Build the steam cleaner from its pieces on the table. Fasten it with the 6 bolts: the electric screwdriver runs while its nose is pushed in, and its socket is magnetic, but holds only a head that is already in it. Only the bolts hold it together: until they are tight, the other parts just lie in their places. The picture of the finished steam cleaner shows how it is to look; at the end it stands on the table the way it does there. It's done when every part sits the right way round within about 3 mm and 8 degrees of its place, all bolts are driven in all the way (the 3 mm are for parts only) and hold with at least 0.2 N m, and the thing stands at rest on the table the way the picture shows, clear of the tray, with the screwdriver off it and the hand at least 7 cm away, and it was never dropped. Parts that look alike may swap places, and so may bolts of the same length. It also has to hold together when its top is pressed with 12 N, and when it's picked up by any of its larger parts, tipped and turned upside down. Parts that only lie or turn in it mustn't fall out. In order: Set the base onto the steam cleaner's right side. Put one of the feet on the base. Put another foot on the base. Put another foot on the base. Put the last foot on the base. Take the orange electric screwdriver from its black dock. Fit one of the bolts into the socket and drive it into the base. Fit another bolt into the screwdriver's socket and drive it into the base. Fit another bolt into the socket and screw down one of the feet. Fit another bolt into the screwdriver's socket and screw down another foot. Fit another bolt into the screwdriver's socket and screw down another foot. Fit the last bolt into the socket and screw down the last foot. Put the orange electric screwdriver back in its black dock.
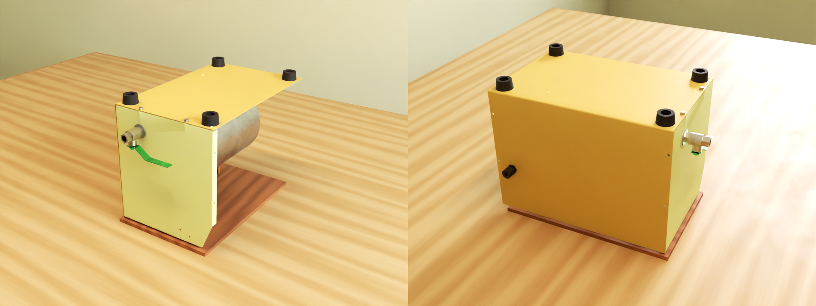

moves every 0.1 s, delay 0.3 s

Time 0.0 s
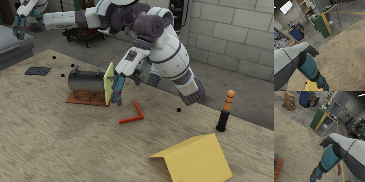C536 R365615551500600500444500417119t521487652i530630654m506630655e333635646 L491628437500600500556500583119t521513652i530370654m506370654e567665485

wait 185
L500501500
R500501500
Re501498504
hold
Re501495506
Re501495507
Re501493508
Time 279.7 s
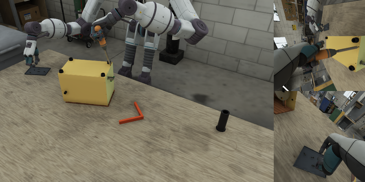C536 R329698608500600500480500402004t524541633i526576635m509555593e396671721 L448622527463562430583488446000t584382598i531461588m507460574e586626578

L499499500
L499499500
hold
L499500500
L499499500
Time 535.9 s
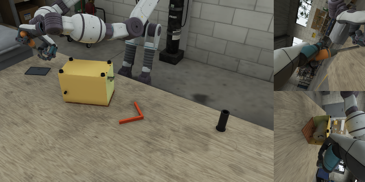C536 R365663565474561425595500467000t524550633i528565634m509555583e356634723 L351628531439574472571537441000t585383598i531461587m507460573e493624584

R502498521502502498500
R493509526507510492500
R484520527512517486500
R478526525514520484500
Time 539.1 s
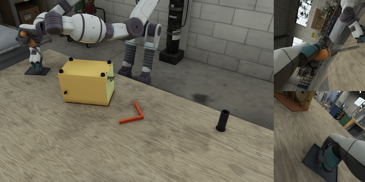C536 R335709606500600500501500400000t524549633i528565635m509555583e358636741 L351628532439574472571537441000t585383598i531461587m507460573e493624584

Rt500497500i499504500m500500503
Rt500494500i499508500m500499506
Rm500500507
Ri499504501m500500506
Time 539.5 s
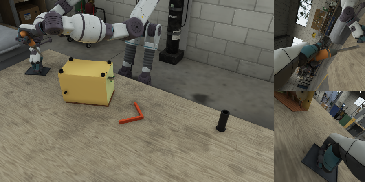C536 R336709606500600500501500400000t524547633i528567635m509555584e358636741 L351628532439574472571537441000t585383598i531461587m507460573e493624584

hold
hold
Rm500500501
R500495500
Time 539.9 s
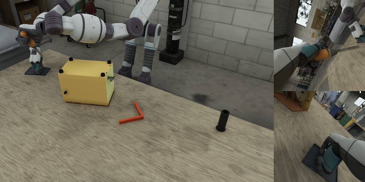C536 R336709606500600500501500400001t524543633i527574635m509554591e358636741 L351628532439574472571537441000t585383598i531461587m507460573e493624584

R500488500
R500488500
R500495500
hold
hold
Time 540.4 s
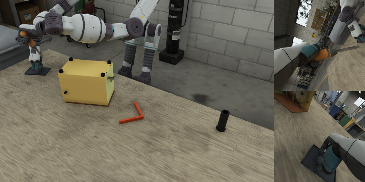C536 R336706606500600500501500400002t524542633i527574636m509554592e357635742 L351628532439574472571537441000t585383598i531461587m507460573e493624584

L500499500
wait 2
R499498500
R493486501
R487472502
R490476502
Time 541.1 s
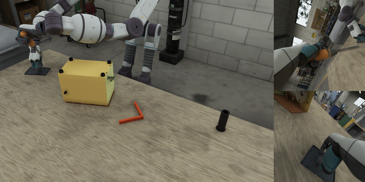C536 R336706606500600500501500400002t524542633i527574636m509554592e357634742 L351629532439574472571537441000t585383598i531461587m507460573e493624584

hold
R501501501
hold
hold
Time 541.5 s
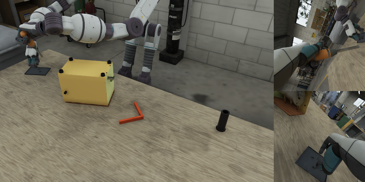C536 R332697607500600499501499400002t524542633i527574636m509554592e354631742 L351628532439574472571537440000t585383598i531461587m507460573e493624584

hold
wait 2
R500500500
hold
hold
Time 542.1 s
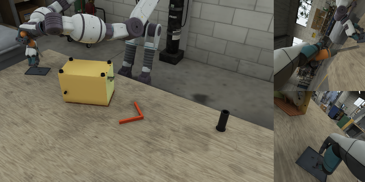C536 R332698607500600500501500400002t524542633i527574636m509554592e354631742 L351629532439574472571537441000t585383598i531461587m507460573e493624584

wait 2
R501502500
R504508500500498500500
R507516500501495500500
R509522500501493500500
R508523500500493500500
R505519500
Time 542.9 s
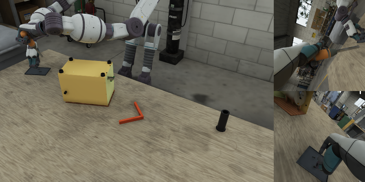C536 R333700607500600500503500400002t524542633i527574636m509554592e355631742 L351628532439574472571537441000t585383598i531461587m507460573e493624584

R501512500
R501507500
R501504500
hold
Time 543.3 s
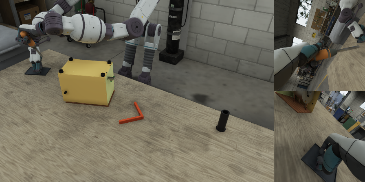C536 R335709607500600500510500401002t524542633i527574636m509554592e357635740 L351629531439574472571537441000t585383598i531461587m507460573e493624584

Ri500501501
hold
Rt501499500i500502501
hold
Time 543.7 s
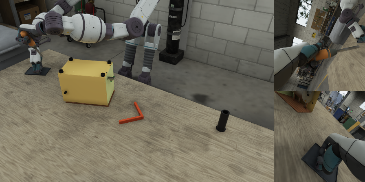C536 R335710606500600500510500401001t524542633i527574635m509554592e357636740 L351629532439574472571537441000t585383598i531461587m507460573e493624584

hold
Ri499502502
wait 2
Rt500501500i500501502
Rt499505500i500497501
Ri500496501
Rt500504500i500496501
R500500501t500504500i500496501
Ri500496501
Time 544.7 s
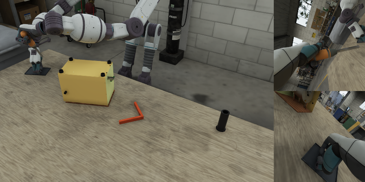C536 R335710606500600500510500401000t524543633i527573635m509554592e357636740 L351628532439574472571537441000t585383598i531461587m507460573e493624584

R500503501t500504500i500496500
Rt500500499i500499500
Rt501502498i501498499m500500499
Rt501502498m500500496
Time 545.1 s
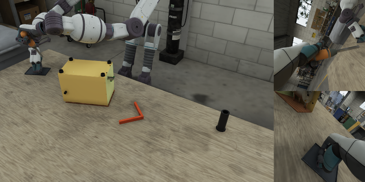C536 R336710606500600500510500401000t524548633i527567635m509554592e357636740 L351629532439574472571537441000t585383598i531461587m507460573e493624584

hold
Rm500500496
Ri500498500m500500496
R501500500
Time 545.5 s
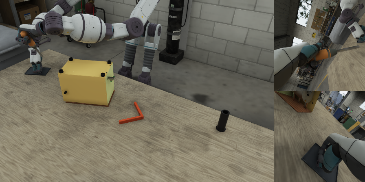C536 R335710606500600500510500401000t524549632i528566634m509554591e357636740 L351629532439574472571537441000t585383598i531461587m507460573e493624584

R501498500m500500497
R501494501t500503499i500497499
R500490501t500504498m500500497
R499486500t501505498i501496498m500501497
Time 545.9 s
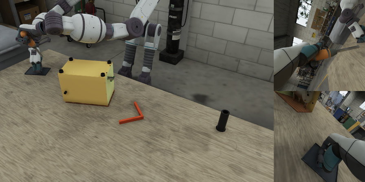C536 R336710606500600500510500401000t524549632i528566635m509555585e357636740 L351628532439574472571537441000t585383598i531461587m507460573e493624584

R499485500i501496498m500501497
R499489500m500501497
Rt500503499i500497499
Rt500502499i500498499m500499501
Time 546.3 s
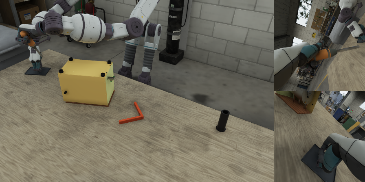C536 R336706607500600500510500401000t524549633i528565635m509555582e356634740 L351628532439574472571537440000t585383598i531461587m507460573e493624584

Rm500499503
Rm500499503
Rm500500502
Rm500500502
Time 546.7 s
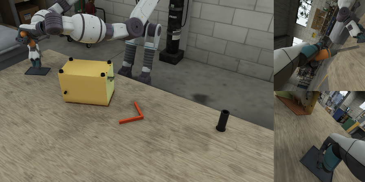C536 R335703607500600500510500401000t524549633i528565635m509556580e356633741 L351629532439574472571537441000t585383598i531461587m507460573e493624584

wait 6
R501495500
R502485499499498500500
R506477494497491502500 L501499501
R513476487494480505500
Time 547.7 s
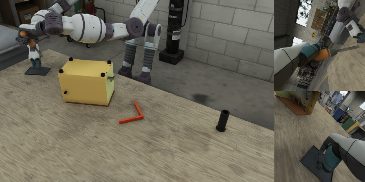C536 R335703607500600500510500401000t524549633i528565635m509555584e356633741 L351628532439574472571537441000t585383598i531461587m507460573e493624584

R518478482491473506500
R518479481488471507500
R517480482486472507500
R517479482484473507500t501502499
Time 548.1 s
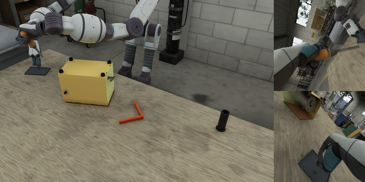C536 R338695604496600495525496403000t524549633i528565635m509555584e354631740 L351628532439574472571537440000t585383598i531461587m507460573e494624584

R517480483483474508500
R517481483481476508500
R516483484479477508500
R514484484478478509500
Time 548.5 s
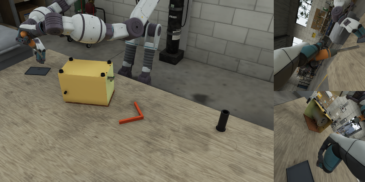C536 R345686595491596472563484424000t524549633i528565635m509555584e355633736 L351629532439574472571537441000t585383598i531461587m507460573e494625584

R514486485477480509500
R515486485475482509500e515519492
R515487485474484510500
R514487484473485510500i501497498
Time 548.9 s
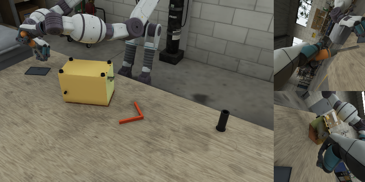C536 R352677586494581442587476457000t524549633i528565635m509555584e359639733 L351629532439574472571537441000t585383598i531461587m507460573e494625584

R514487484473487509500
R513487483474490509500i500497498
R510487482480493507500
R506486481
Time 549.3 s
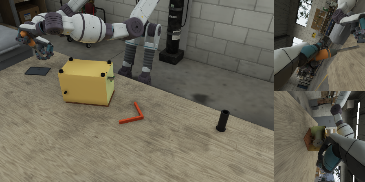C536 R359670578502553415597480490000t524549633i528565635m509555584e367648729 L351628532439574472571537441000t585383598i531461587m507460573e494624584

R503487482498500501500e497496485
R502491486
R500495492
hold
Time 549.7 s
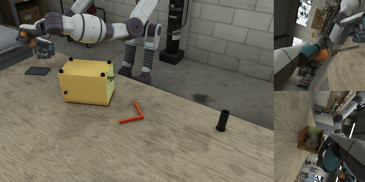C536 R363663570508528404599488505000t524549633i528565635m509555584e373655721 L351629532439574472571537441000t585383598i531461587m507460573e494624584

R500499500
hold
hold
hold
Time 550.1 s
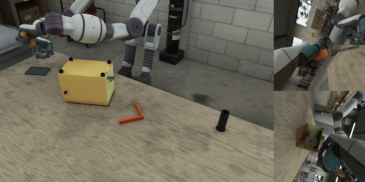C536 R364661566508528404599489505000t524549633i528565635m509555584e372653718 L351629532439574472571537441000t585383598i531461587m507460573e494624584

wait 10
Rt500502500
hold
hold
hold
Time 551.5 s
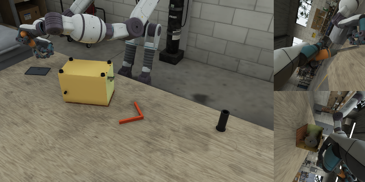C536 R364660566508528404599489505000t524549633i528565635m509555584e372653718 L351629532439574472571537441000t585383598i531461587m507460573e494624584

hold
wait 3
R501499498m500500501
R502499496
R503498495m500500501
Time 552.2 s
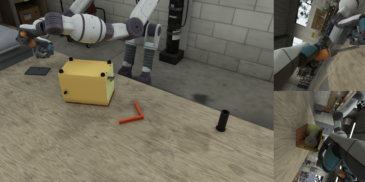C536 R364660566508528404599489505000t524549633i528565635m509555584e372653718 L351629532439574472571537441000t585383598i531461587m507460573e494624584

R503499496
R502499496m500500501
R502499496
R502498496
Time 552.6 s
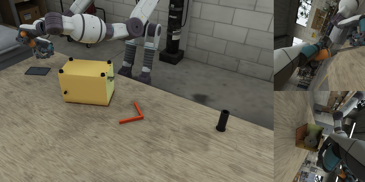C536 R364660564508528404599489505000t524549633i528565635m509555585e372653717 L351629532439574472571537441000t585383598i531461587m507460573e494624584

R501498497
R501497499
R501497500
R500497500
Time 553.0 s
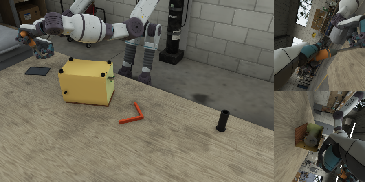C536 R365659562508528404599489505000t524549633i528565635m509555586e373653715 L351629532439574472571537441000t585383598i531461587m507460573e494624584

R500498500
hold
hold
R500500500
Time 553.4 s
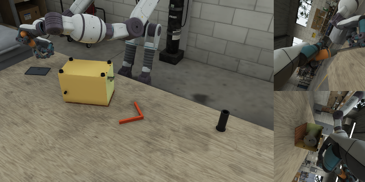C536 R365659562508528404599489505000t524549633i528565635m509555586e372653715 L351628532439574472571537441000t585383598i531461587m507460573e494624584

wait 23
R501499500
R501498500
R501498499t500502499
R500498499
R500498499
R500497500
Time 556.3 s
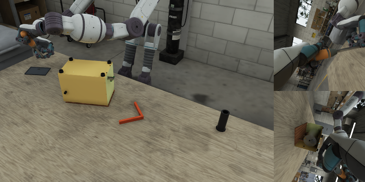C536 R365658562508528404599489505000t524549633i528565635m509555586e372653715 L351628532439574472571537440000t585383598i531461587m507460573e493624584

R500499500 L500499500
hold
L501500501500500500500
hold
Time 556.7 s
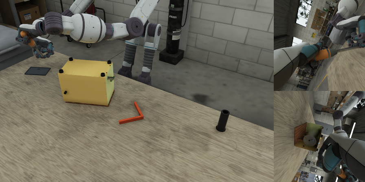C536 R365658562508528404599489505000t524549633i528565635m509555586e372653714 L351628532439574473571537440000t585383598i531461587m507460573e493624584

L500499500
hold
hold
hold
hold
